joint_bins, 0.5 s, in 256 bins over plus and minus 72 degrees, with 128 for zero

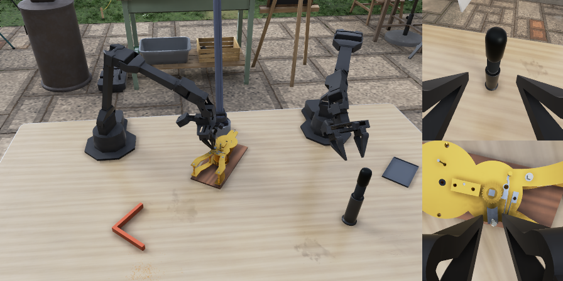R joints 69 14 99 1 57 -5, 218 -59 88, 5 17 -98, 96 -29 0, 22. L joints 27 -8 114 -42 39 59, 484 354 217, 74 10 -66, 13 -99 0, 56. Camera 1282 -183 918, -79 9 -60, 11 99 0

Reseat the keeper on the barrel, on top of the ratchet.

128 128 129 128 127 128 85 128 128 128 128 128 128 216
